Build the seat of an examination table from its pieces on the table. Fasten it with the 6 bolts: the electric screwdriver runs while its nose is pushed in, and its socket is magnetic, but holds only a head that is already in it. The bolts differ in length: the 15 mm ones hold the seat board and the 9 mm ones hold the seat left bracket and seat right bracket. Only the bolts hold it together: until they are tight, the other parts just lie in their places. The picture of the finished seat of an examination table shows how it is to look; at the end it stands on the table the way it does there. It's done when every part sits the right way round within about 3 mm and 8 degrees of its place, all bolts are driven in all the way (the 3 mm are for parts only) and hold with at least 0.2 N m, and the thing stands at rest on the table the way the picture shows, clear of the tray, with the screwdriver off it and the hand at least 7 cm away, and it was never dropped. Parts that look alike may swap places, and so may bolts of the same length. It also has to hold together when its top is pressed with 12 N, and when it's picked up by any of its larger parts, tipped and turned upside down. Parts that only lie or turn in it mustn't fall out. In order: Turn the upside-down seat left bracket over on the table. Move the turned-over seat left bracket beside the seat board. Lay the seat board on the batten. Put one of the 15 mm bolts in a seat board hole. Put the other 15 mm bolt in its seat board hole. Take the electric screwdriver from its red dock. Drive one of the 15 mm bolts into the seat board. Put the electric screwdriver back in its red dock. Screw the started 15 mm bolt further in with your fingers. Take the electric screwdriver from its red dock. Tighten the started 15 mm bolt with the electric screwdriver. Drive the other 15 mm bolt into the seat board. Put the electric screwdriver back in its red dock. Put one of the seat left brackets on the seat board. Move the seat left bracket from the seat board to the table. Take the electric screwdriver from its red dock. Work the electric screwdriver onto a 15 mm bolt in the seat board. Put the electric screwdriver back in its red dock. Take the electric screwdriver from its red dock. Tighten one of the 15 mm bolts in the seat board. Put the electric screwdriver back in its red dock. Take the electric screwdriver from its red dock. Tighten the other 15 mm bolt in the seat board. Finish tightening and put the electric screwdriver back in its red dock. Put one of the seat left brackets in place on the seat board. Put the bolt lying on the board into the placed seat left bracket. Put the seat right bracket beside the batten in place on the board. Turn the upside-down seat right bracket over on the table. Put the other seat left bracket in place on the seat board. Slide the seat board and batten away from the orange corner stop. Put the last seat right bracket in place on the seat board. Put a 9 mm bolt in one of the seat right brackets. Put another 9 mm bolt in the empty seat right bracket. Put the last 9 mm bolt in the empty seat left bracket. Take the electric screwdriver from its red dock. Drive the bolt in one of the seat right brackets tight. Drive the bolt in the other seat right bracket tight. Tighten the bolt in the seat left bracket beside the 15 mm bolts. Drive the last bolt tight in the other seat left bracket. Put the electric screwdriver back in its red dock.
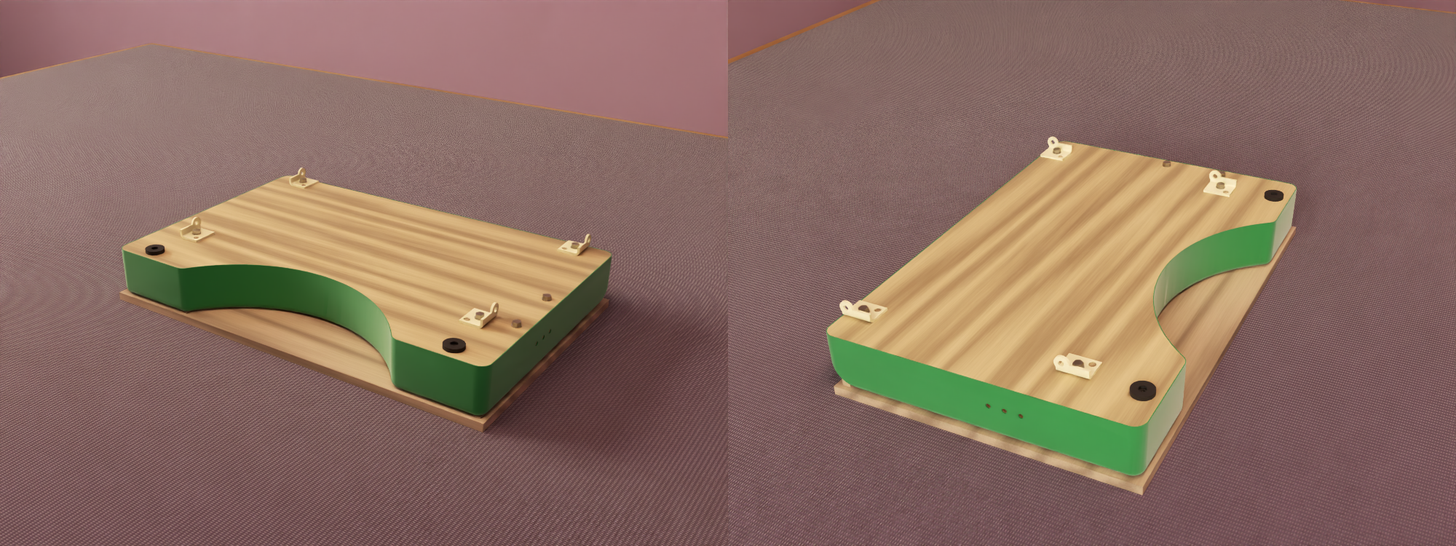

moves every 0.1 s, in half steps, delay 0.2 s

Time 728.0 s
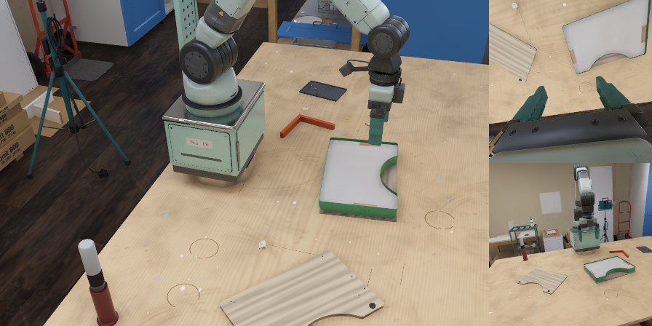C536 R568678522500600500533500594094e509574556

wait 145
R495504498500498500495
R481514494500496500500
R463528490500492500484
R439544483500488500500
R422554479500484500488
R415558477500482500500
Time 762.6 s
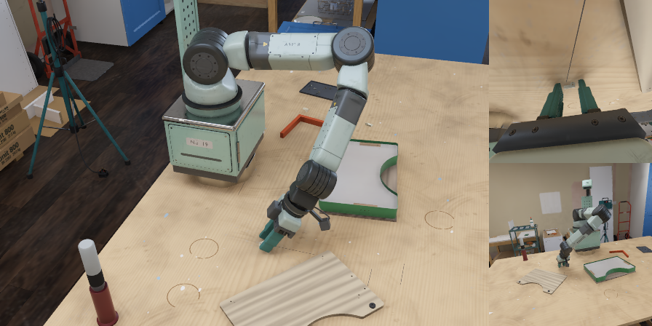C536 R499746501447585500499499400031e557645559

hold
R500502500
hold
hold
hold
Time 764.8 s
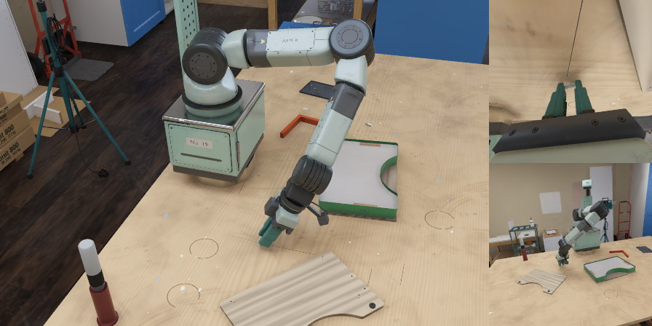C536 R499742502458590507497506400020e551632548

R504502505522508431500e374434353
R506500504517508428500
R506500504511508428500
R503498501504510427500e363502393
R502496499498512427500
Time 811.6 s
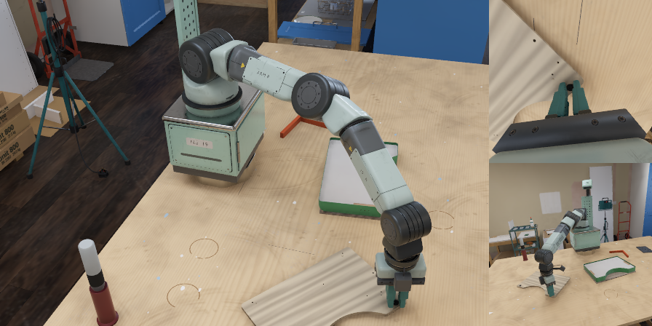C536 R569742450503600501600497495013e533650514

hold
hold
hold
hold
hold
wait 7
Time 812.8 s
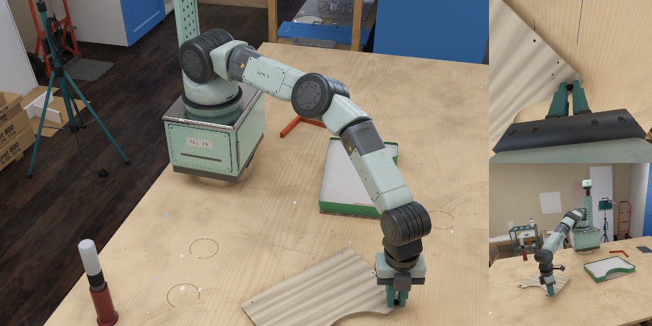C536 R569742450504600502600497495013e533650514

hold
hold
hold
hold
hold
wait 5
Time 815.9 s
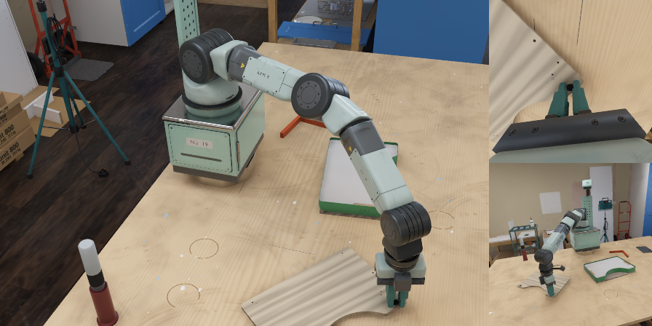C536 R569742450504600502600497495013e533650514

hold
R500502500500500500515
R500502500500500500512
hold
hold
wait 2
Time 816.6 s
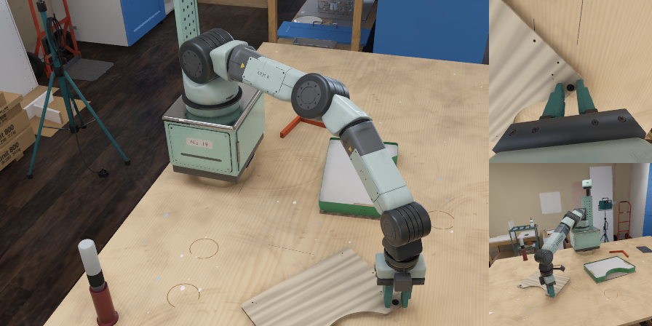C536 R569743450503600502600497495025e533650514

R500496500
R500478500
R500462506498496507500
R496458525492484526500
R494468542487472543500
R491482552484468552500
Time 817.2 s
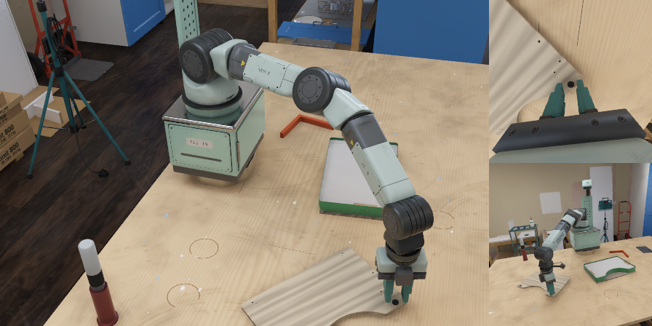C536 R569737452496600500600504499025e536646518

R491490554484466557503
R492492556483466561500
R493490553483466559500e549550585
R495488557483466561496
R496490554484470557500
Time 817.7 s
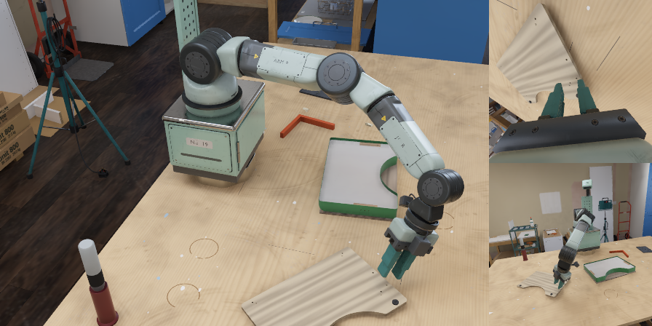C536 R567733465453586479583551523028e550651538

R500498547484474552500
R501508538487480543500
R499520522492488526500
R498522507497496510500
R498516501
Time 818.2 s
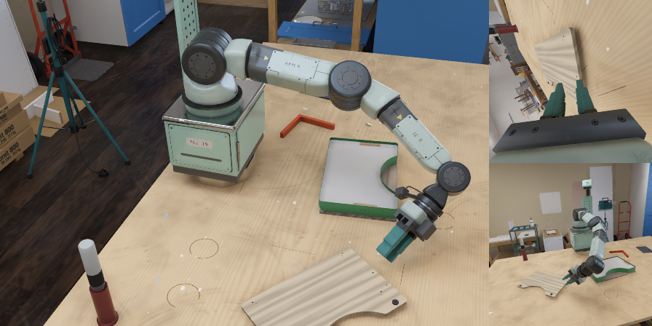C536 R567734476431559458551581529024e554665552

hold
R500500500500500500500
R500500500
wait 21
R495508498
R487520494
R484528491500498500500
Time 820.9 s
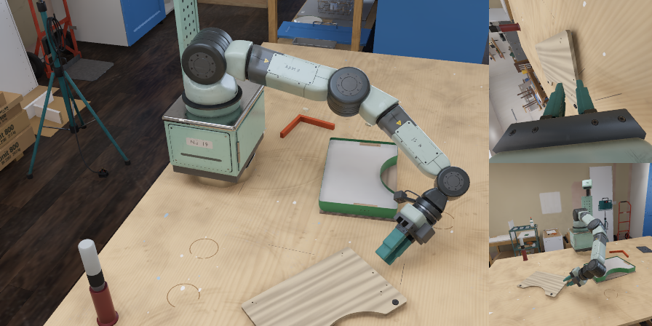C536 R567736476430558458549582529024e554668551

R484526491
R487518494
R490512495
R492510494
R492510494
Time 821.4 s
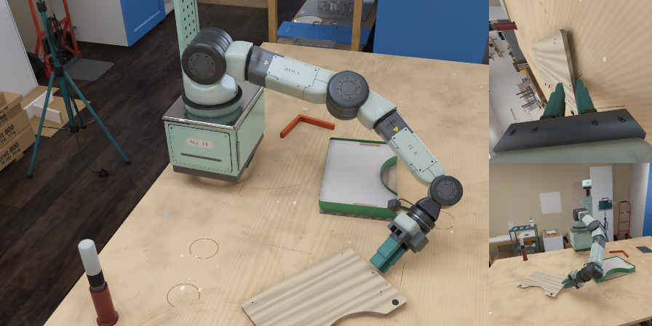C536 R563741474430557457549582530024e553670551

R492508494
R492504494
R490502495
R489502493
R490498495
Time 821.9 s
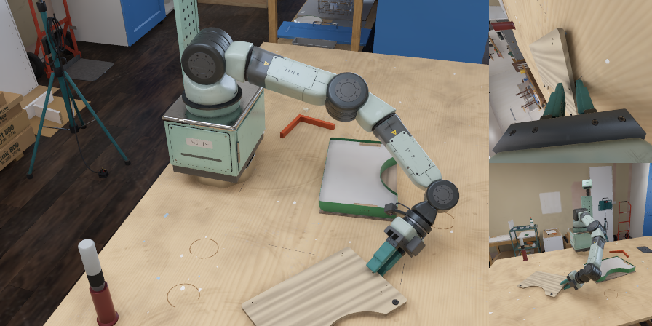C536 R561743473430558457549582530024e553670551

R490492495
R490478495
R494464494
R492456494
R492454494
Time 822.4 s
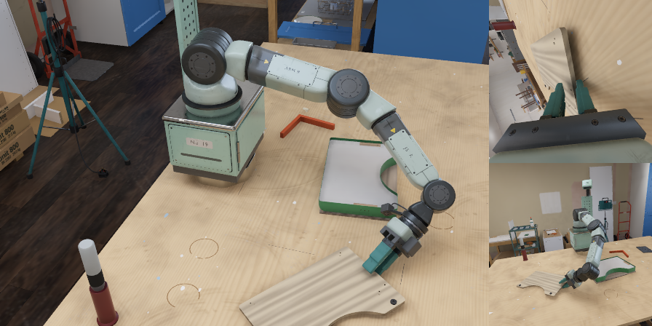C536 R559740472431558457549582530024e554666552

R487446494
R482434491
R478420486e507444519
R473414482
R467410478
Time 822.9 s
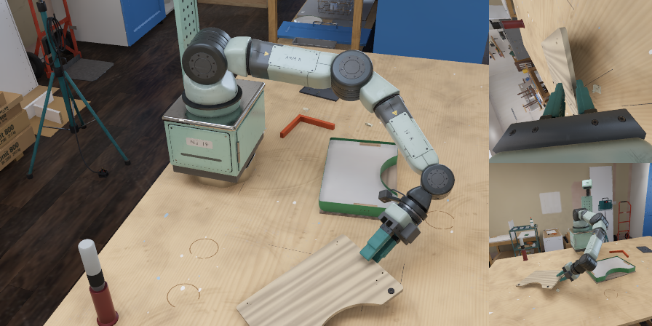C536 R555726470431558457549582530024e557654556

R461408473501500497500
R458410470506500492500
R453412468510500486500
R446422468514500478500
R442434467516500473500
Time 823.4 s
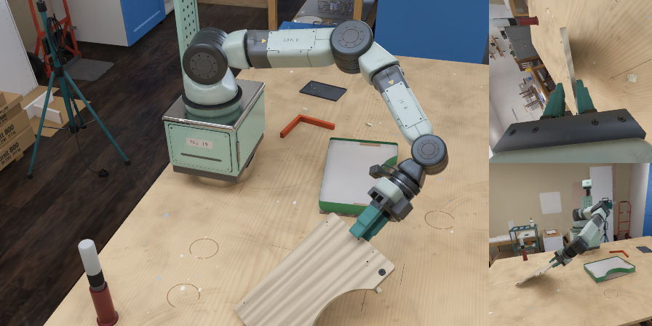C536 R546703463433562458553579532024e554633556

R439444466517500471500
R439456466518500473500
R444468469517500475500
R454478472512500481500
R462488477508500487500
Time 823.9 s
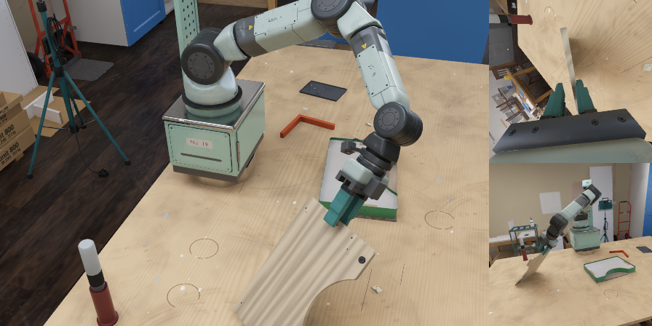C536 R531688455450581469569559542024e541609545

R471496483504500492500
R481500488
R490502495502500499476
hold
R497506499
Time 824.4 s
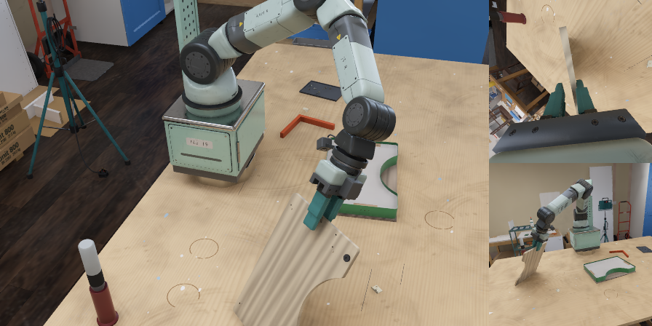C536 R524686450458587473574550545024e535604540

hold
hold
hold
R499506498500500500500
hold
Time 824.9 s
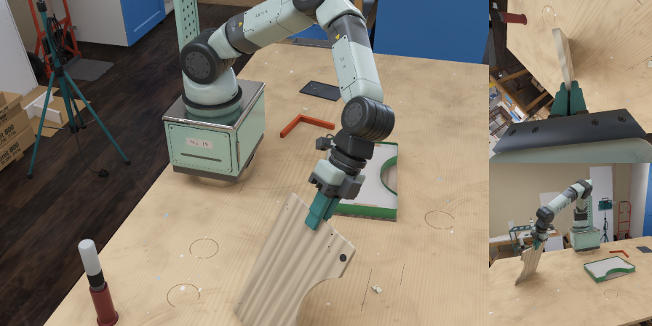C536 R523686450457586474574550545008e535604540

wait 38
R497498499
R497478499e498494505
R500450506
R509424525498496501500
R517428549498490501500
R526454574498484501500
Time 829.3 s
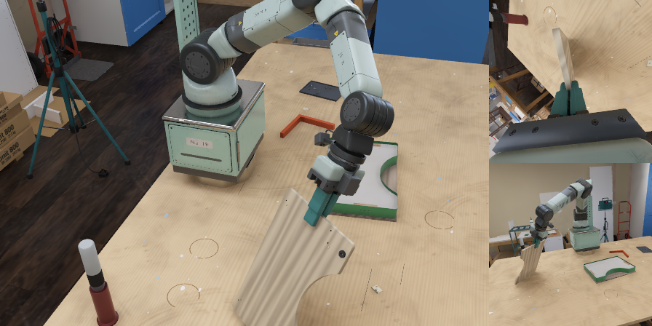C536 R523679451458587474574549546008e533599543

R532480591498482501500
R535490600498480501500
R535490600498480501500e486462592
R535490598500482500500
R535488600500482500500
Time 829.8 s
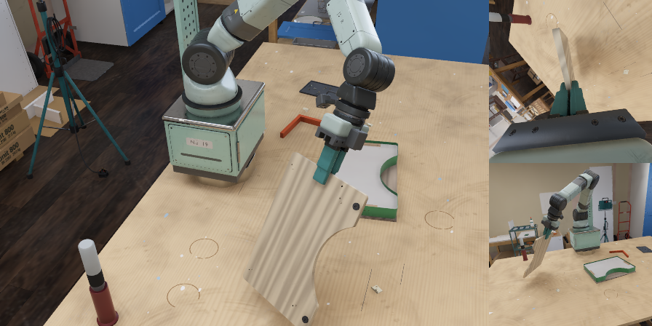C536 R530671472463587466567550556008e530586566

R535488600498482501500
R538490601497480499500
R536490602499480498500e465478576
R537490604500480500500
R536490602498482501500
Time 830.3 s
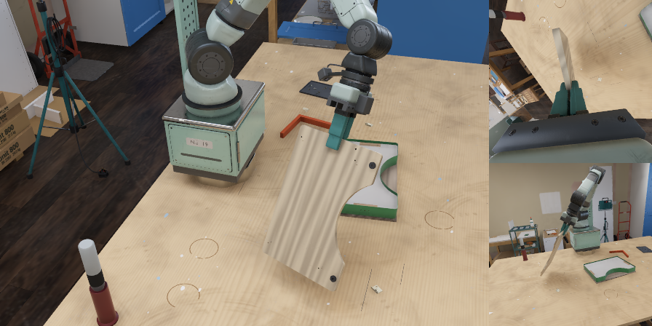C536 R540668498471587460557550566008e521578586

R535488598498482501500
R534486596499480498500
R535486598499480498500
R531490599498480501500
R533490601498480501500
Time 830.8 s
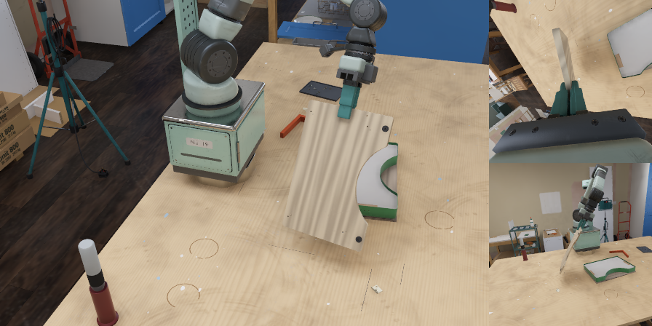C536 R549665524479587455545549574008e509573601

R536492602499480498500
R537492599499482498500
R537492599497482499500e476504540
R536494596497480499500
R532502586499482498500
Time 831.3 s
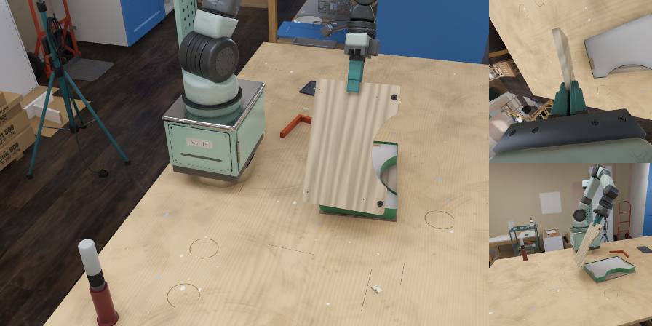C536 R558663550488587452532549581008e501572610

R525512565500486500500
R515522535
R507524514498496501500
R501514502
hold
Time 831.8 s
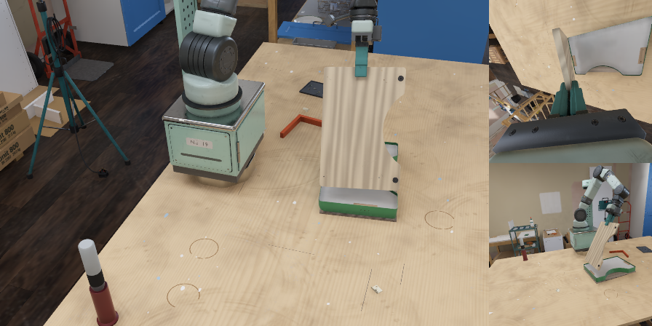C536 R564666566494587451523549584008e500575616

R500498500
R500498500497500499500
hold
hold
hold
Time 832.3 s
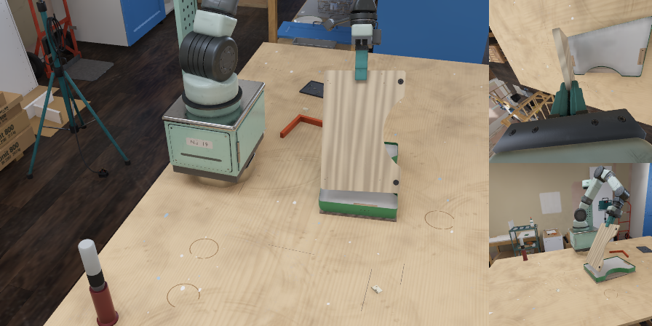C536 R564668566495587450522550584008e500575616

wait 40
R500502500
R501512497
R501520496
R501526496
R501526496498502501500
R501524496
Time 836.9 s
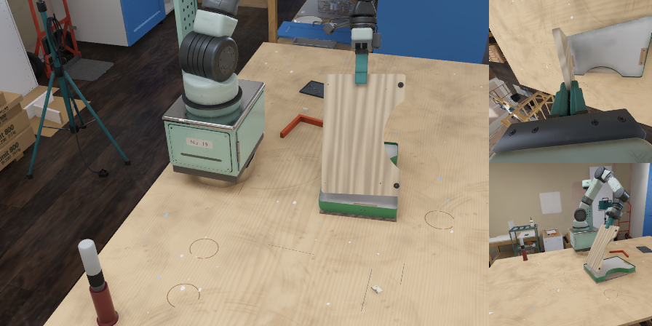C536 R564671566495587450522550584008e502576617

R497520497
R490510497
R486500496
R484498497e488496502
R488500496499500503500
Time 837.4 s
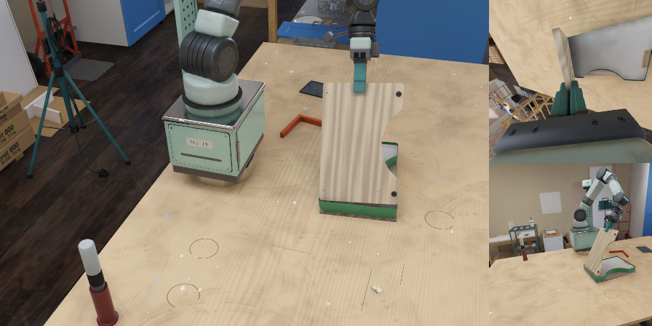C536 R563675565495586450523550584008e504577618

R496502495
R504504494498500507500
R509504495501500508500
R510504492501502508500
R509506495500502506500
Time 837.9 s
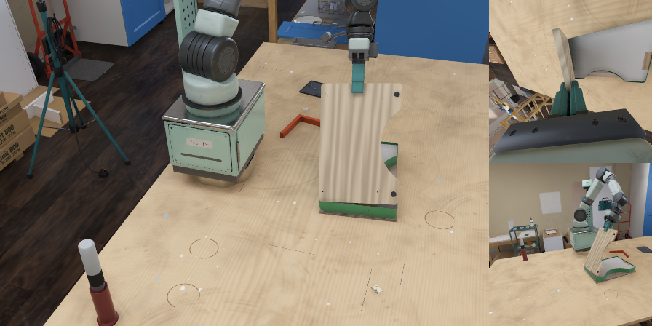C536 R563676564493587450521550584008e505578618

R509506495498502507500
R509506495500500506500
R508504493
R505504496499500503500
hold
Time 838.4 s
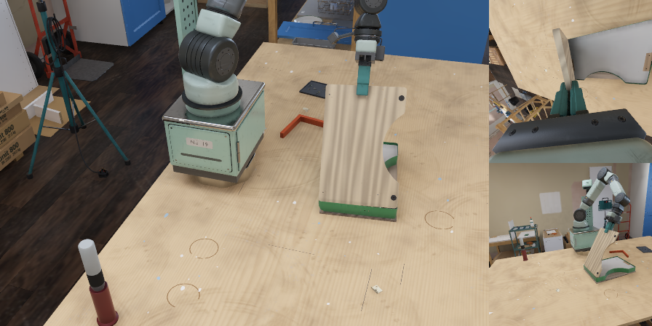C536 R566677563489587451519550585008e510580617

hold
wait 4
R499502498500500500514
R499502498500500500507
hold
hold
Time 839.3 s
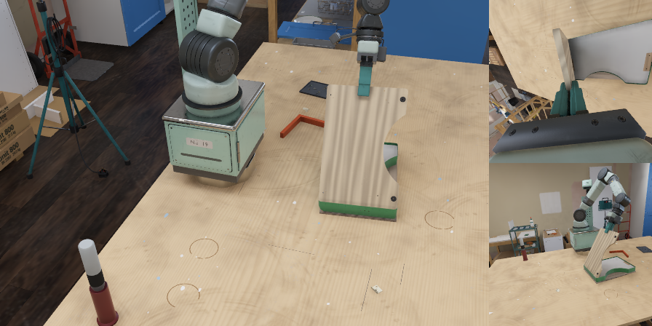C536 R566677563488587452519550585015e510580617

R501502504500500500513
R506508517
R512518534499500498521
R515536554
R515554567502500499513
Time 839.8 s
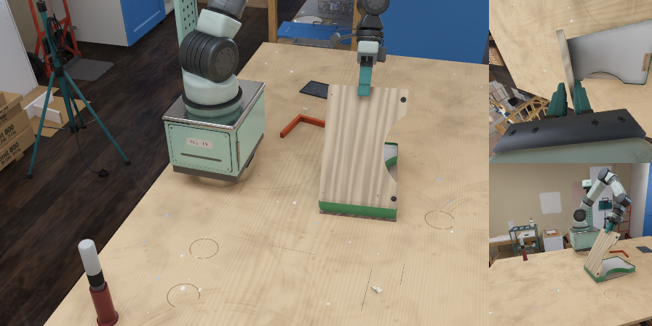C536 R567679566489587451519550585032e511582619

R516568571502500499500
R517574566502500499507e527552546
R514578557
R509582550502500499506
R505580539
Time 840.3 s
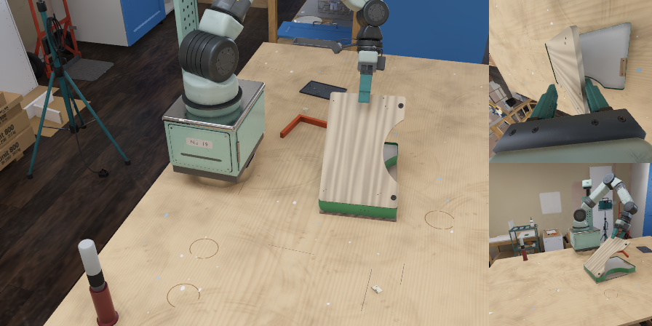C536 R571696583489587452519549585053e517593629

R506580534502500499503
R506578528
R505570521502500499500
R503564516
R504560511502500499500
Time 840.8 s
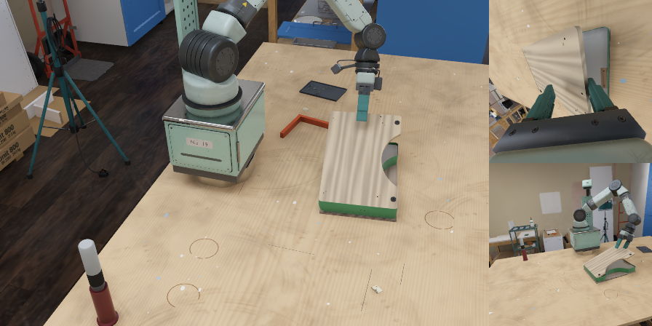C536 R572716591489588453520548585062e524606635

R503554509
R503550508502500499504
R502544506
R501536504
R502518506500500500497
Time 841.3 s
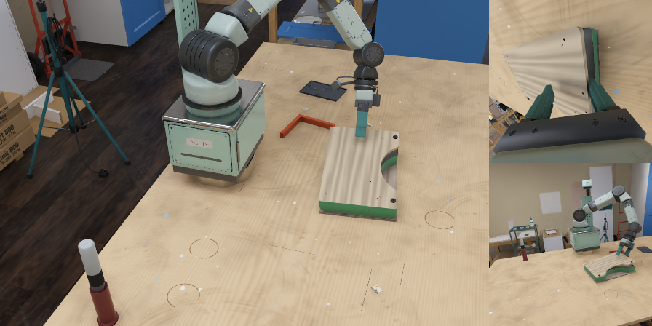C536 R573730593489588454520547586067e529616637

R503504508
R504500511
R504502511499498498490
R505508515
R505516515500500500489
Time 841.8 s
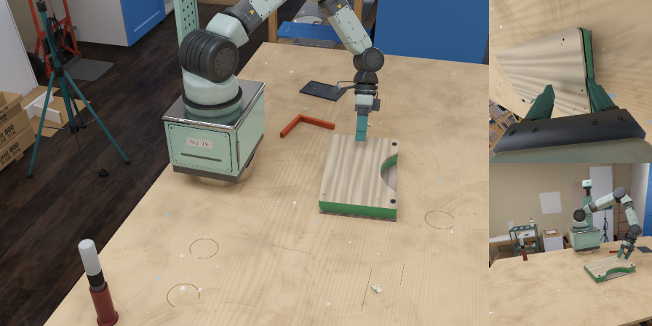C536 R574732596490588454520547586054e530618638

R505520520
R504520518
R503518509
R500516500
R501512496e501512504
